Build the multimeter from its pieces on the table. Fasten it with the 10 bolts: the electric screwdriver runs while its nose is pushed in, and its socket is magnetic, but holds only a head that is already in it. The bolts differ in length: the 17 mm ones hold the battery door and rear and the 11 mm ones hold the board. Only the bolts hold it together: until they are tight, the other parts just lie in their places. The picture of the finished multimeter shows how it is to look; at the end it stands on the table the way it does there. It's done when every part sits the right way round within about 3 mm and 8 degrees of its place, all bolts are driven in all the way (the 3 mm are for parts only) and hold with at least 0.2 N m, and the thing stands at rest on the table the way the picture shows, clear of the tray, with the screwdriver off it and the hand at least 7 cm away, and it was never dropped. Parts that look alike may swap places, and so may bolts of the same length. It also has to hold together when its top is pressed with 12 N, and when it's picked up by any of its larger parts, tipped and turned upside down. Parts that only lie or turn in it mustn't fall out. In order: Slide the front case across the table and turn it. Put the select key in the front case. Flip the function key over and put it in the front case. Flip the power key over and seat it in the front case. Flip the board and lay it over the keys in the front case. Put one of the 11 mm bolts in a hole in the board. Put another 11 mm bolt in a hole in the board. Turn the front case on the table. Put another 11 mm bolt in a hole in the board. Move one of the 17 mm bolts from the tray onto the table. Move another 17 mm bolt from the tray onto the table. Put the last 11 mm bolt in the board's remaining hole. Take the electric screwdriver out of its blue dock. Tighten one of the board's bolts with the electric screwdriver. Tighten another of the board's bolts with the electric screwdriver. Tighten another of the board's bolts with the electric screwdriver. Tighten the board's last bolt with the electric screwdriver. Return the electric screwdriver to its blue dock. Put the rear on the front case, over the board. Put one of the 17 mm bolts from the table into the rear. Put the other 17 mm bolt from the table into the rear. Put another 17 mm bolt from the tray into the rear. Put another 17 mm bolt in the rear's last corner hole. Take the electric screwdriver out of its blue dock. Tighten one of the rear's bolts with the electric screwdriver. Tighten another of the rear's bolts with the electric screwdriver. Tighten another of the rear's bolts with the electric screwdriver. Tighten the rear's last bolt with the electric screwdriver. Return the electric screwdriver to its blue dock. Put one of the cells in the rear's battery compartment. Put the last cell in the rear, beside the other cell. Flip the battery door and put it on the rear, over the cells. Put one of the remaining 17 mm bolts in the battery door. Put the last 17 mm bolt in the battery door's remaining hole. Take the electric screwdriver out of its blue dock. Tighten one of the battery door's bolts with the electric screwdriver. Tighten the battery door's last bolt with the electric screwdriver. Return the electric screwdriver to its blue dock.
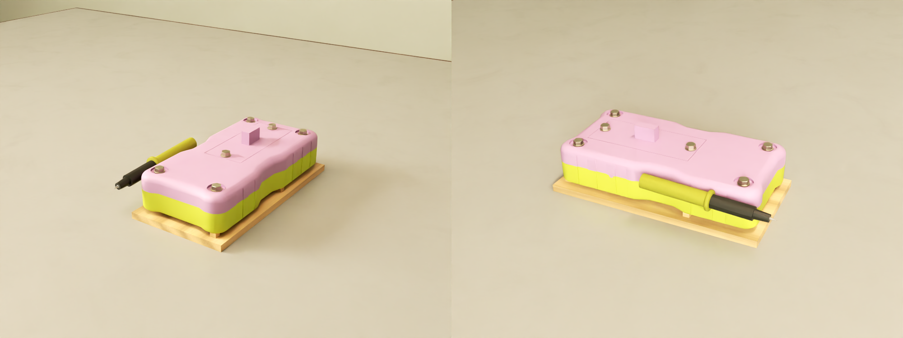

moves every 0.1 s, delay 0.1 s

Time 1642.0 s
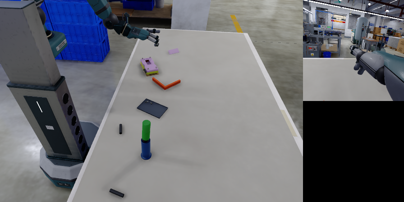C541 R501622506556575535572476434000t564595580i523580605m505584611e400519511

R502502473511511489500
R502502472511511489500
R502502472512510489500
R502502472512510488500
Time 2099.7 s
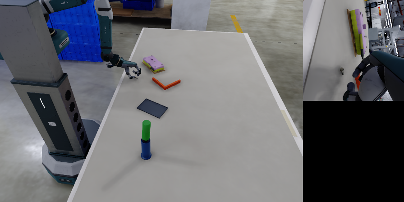C541 R477692529545580459577489563007t518531607i518563608m506544574e434563530

R498503506489491488500
R498503506488492487500
R498503506488492487500t500501500
R498503507488492487500
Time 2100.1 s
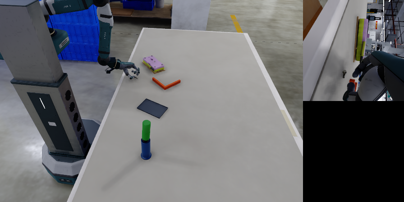C541 R477692532565561455564488576007t518531606i518563608m506544574e436572533

R498503506489493488500
R498503506489494489500
R499505504492496491500
R499510502496498495500
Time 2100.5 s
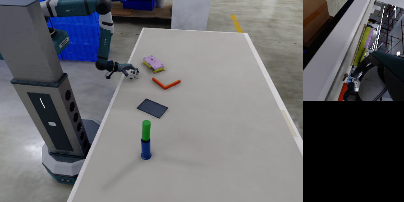C541 R476692534578541453555491583007t518532607i518563608m506544574e437583536

R499511500498499498500
R498507499499500499500
R498503498
R497501497
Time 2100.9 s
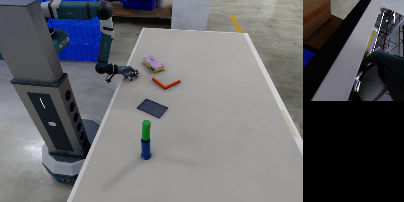C541 R476695535581535453553492585006t518532607i518563608m506544574e437589537

R497501496500501500500
R497500496
R497500497
R497500497500501500500t501499500
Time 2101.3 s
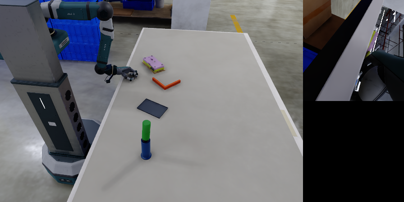C541 R475696533581535452554492584006t517533606i518563608m506544574e438590536

R499500499t501498500
R501499502500500500500
R502498503
hold
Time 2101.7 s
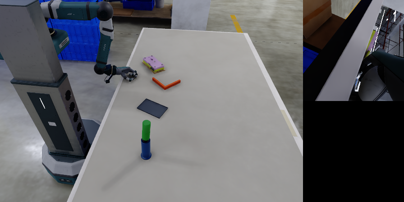C541 R474696533580535452554492584007t517531606i518563608m506544574e438589535

R501499501500500500500t500500501
Rt500501500
hold
hold
R500502500
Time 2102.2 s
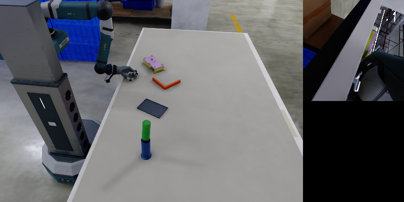C541 R475695534581535452553492584007t518531606i518563608m506544574e438589536

R500504500
R500504500
hold
hold
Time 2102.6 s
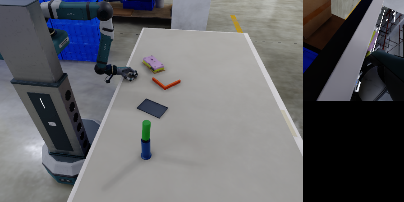C541 R475696533581535452553492584006t516532606i518563608m506544574e438590536

Rt502500501
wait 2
Rt502504501i500495500
hold
Ri501495500
Rt502503500i501495500
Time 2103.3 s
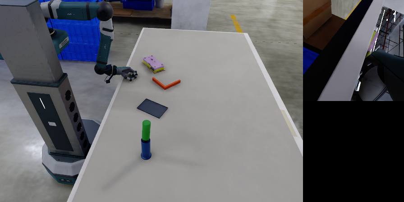C541 R475696533581535452553492584002t516534607i518559608m506544574e438590536

Ri501495500
Ri501494499
Rt501499499i500498498
Rt501501498i500497497m500500498
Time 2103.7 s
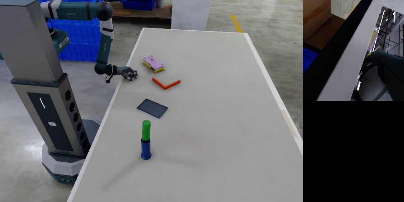C541 R475696534581535452553492584000t516535607i519556609m506544574e438590536

Rt502502498i501496497m500500497
Rt502503498m500500497
Rt502503499m500500497
Ri500496498m500500497
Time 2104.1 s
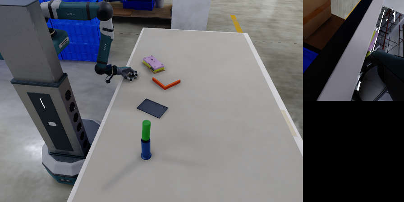C541 R475696534581535452553492584000t517536605i519555607m506544571e438590536

Rt501502500m500500497
Rm500500497
Rm500500497
Ri501496499m500500497
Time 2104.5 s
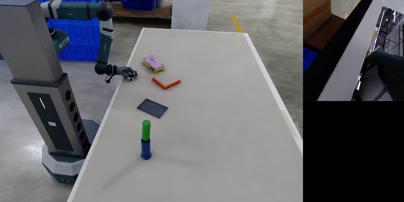C541 R475696534581535452553492584000t517537605i519554607m507544567e438590536

Rm500500497
Rt501502499m500501498
R499498500
R499490500t501502500
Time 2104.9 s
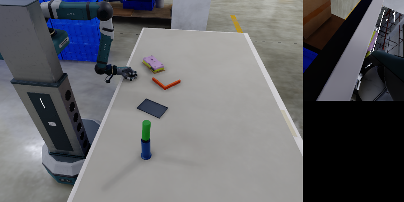C541 R475696534581535452553492584000t517537605i519554608m507545564e438590536

R500484500502501501500m500500501
R500484499507503505500i500498499m500499502
R500488499512504508500t500502499
R501493500514506510500m500500502
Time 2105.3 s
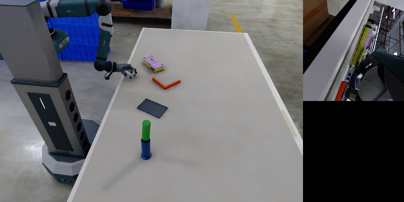C541 R475691534579539453555490583000t518537606i519553608m507544565e437583535

R501496500515506511500
R501496499515507511500
R500496499515508510500m500500501
R500497499515508510500
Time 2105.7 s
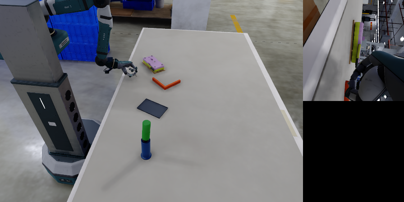C541 R475689534566562457565481573000t517537606i519553608m507544567e436573534

R500497500514508510500
R501497500514509510500
R501497499514509510500m500500501
R501497499514510510500
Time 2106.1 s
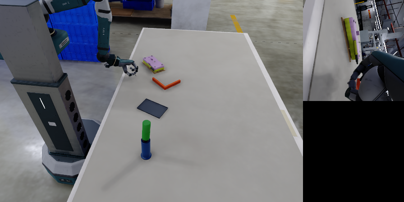C541 R474689534553577464575477562000t517537606i519553608m507544567e434565533

R501497499513510510500
R501497499513511510500
R501497499513511510500
R501497499512511510500
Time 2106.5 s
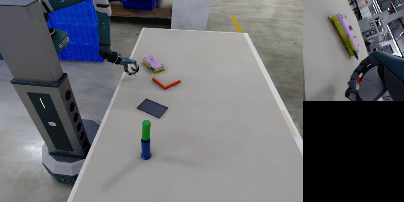C541 R474688534535590475587478543000t517537606i519553608m507544568e432558531

R501498499512512509500
R501498499512512509500
R501498498511512509500t500502499
R501498498511513509500
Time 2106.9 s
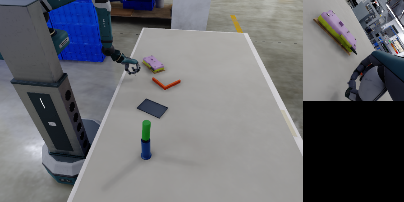C541 R474688534521597486595483527000t517537606i519553608m507544568e430553530

R501498498511513509500
R501498499509511507500
R500499499506508505500
R500500499503504503500
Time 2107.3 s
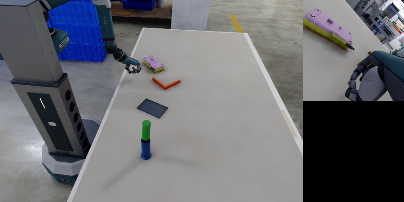C541 R473687534507600499600493506000t517537606i519553608m507544568e428550528

hold
hold
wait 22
R500500500499499499500
R500500501497495497500
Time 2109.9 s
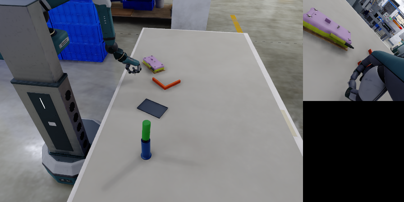C541 R473687533505600500600495504000t517537606i519553608m507544568e428549528

R499500501494492495500
R499501501491489493500m500500501
R499502501489487491500
R499503502488487491500
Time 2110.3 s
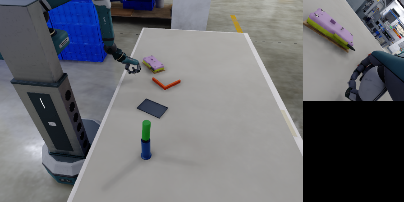C541 R473687533512599493598489515000t517537606i519553608m507544568e429550529

R499502502488487491500m500500501
R499502502488488490500
R499503502488488490500
R499503502487488490500
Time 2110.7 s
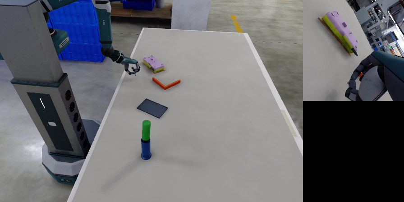C541 R474688534528594480592481535000t517537606i519553608m507544569e431555530

R499503501487489490500
R499503501487489490500
R499503501487490490500
R499503501486490490500i500499500
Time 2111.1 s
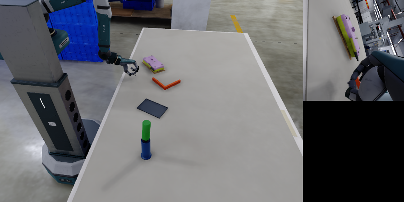C541 R474689534544584469581477554000t517537606i519553608m507544569e433561532

R499503500486491490500
R499503500486491490500
R499504501485492490500i500498499
R499504501485492489500
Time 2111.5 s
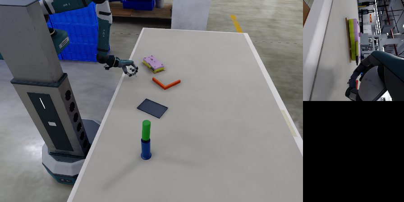C541 R474689533560570460570479568000t517538605i519553608m507544569e435568533

R499504501485493489500
R500504500485493489500
R500505500485494490500
R500508501487495491500
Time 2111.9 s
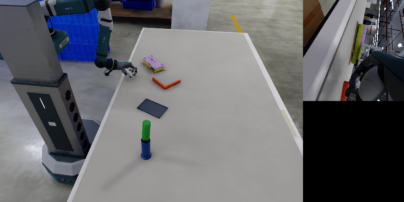C541 R475690534574550454559486579000t517538605i519553608m507544569e437578535

R500510501490496493500
R499513500495498496500
R499512500
R500508500
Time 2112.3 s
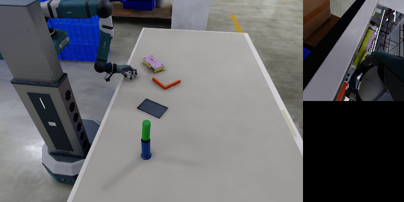C541 R475694534580535452554492584000t517538605i519553608m507544569e437587536

hold
R500500500500500500500
R500500500
Rt500501500
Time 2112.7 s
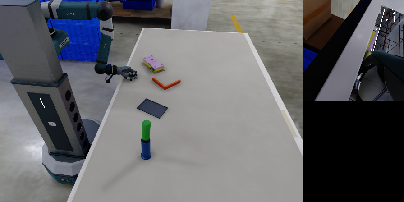C541 R475696534580535452554492584000t517538605i519553608m507544569e438589536

hold
hold
Ri500499499
Rt500501500i500499500
Rt500498500i500502500
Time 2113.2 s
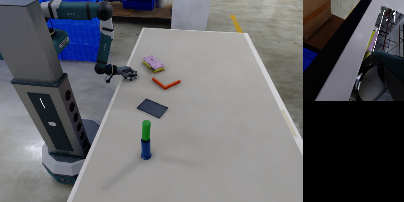C541 R475696534580535452553492584000t517538606i519553608m507544569e438589536

hold
Rt500498500
hold
Rt500497500i499503500
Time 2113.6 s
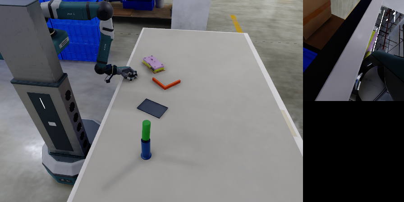C541 R475696534580535452553492584000t517536606i519555608m507544569e438589536

hold
hold
Ri500501500
Rt500496501i499505500m500500501
Rm500500502
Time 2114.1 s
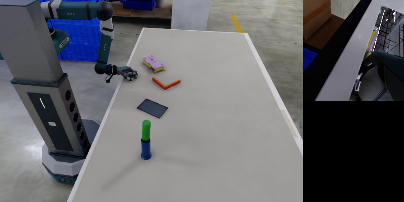C541 R475696534580535452553492584002t517533605i518558608m507544569e438589536

Rm500499503
Rt501498500m500499503
R500496500i500500499m500500502
R500486499501501501500m500500502
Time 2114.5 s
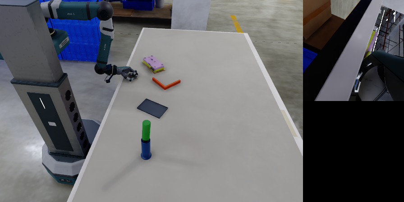C541 R475696534580535452553492584008t517530606i518562608m507543573e438589536

R500479498504502504500t500501501
R501484497508503508500t500502500
R501493496510505511500
R502498495511506512500t500502500
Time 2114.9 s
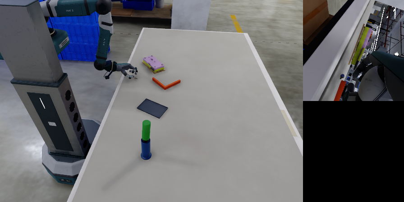C541 R475690533577542452556490582008t518530607i518562608m507543574e437580535

R502498495512507512500
R501498495512508512500
R502498495512508512500
R502499495511508512500
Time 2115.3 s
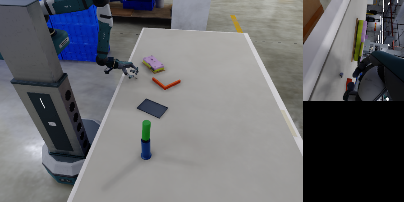C541 R475690531564562455566487574006t518532607i518562608m507543574e436570533

R502499495511509512500
R502499495511509512500
R503498495510510512500
R502498495510510511500
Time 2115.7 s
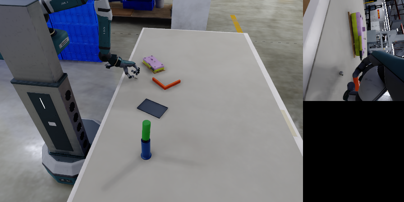C541 R475690529546579459576488563006t518532607i518562608m507543574e434562530

R502499495510510511500
R503499494510511511500
R503499494509511511500
R503499495509511511500
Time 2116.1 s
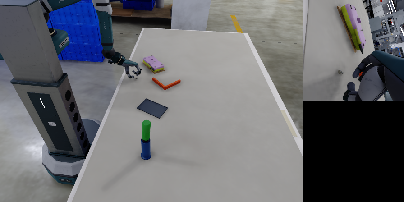C541 R475690528530589465585492552006t518532607i518562608m507543574e431555528

R502500495509512511500
R502500494509512510500
R502500494508513510500
R502500495508513510500
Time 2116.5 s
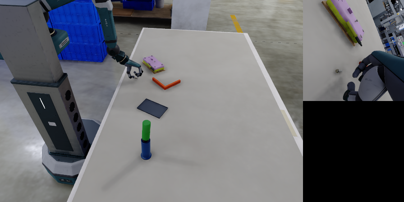C541 R475691525508596475594501534006t518532607i518562608m507543574e430552525

R502500495507512510500
R502500495506510509500
R502500496504508507500
hold
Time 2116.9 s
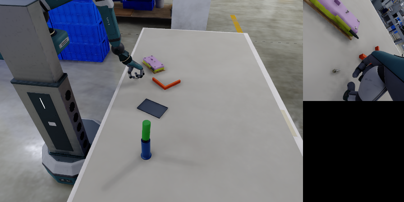C541 R476691524491599485598511518006t518532607i518562608m507543574e429550523

hold
R499500500500500500500
hold
hold
